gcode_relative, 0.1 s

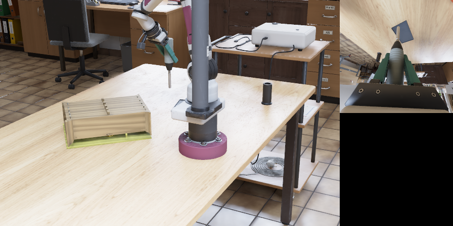R 257 -240 1006, -20 -54 -82, 94 -34 0, 36. Camera -715 1460 1517, 47 -81 -35, -87 -49 -2

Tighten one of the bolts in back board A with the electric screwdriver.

G91 G1 X14.9 Y16.2 Z-1.0 A0.0 B0.0 C0.0 S26.5
